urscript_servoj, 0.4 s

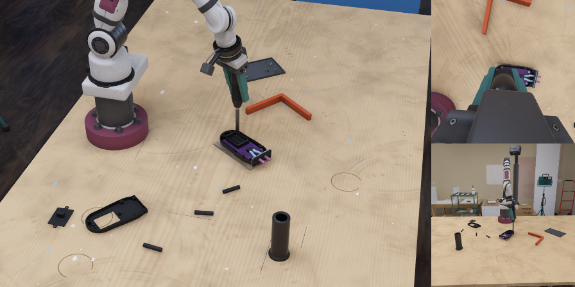R joints 2 12 127 13 41 -89, 330 46 149, 13 22 -97, 85 -52 0, 32. Camera 686 -1460 1160, -21 77 -60, 96 26 -1
servoj([0.0285, 0.2125, 2.2234, 0.2238, 0.7115, -1.5564])
rq_move(153)

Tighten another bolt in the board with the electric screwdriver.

servoj([0.0277, 0.2285, 2.2395, 0.2525, 0.6731, -1.5632])
rq_move(253)
